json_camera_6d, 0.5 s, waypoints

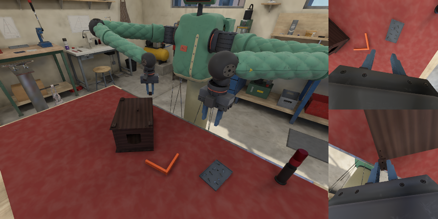R -92 -114 980, 0 82 57, -100 2 -4, 20. L 179 38 574, -1 83 56, 70 41 -59, 44. Base. Camera 1434, 1 -83 -56
{"right": {"position": [-0.092, -0.114, 0.980], "rotation": [0.047, 0.565, -0.824, -0.999, 0.023, -0.041], "gripper": 0.020}, "left": {"position": [0.179, 0.038, 0.574], "rotation": [0.718, -0.388, 0.578, 0.696, 0.408, -0.590], "gripper": 0.044}, "base": [0.000, 0.000, 0.000]}

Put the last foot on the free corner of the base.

{"right": {"position": [-0.089, -0.111, 0.978], "rotation": [0.057, 0.562, -0.825, -0.998, 0.029, -0.049], "gripper": 0.000}, "left": {"position": [0.178, 0.038, 0.574], "rotation": [0.718, -0.387, 0.579, 0.696, 0.408, -0.591], "gripper": 0.044}, "base": [0.000, 0.000, -0.001]}
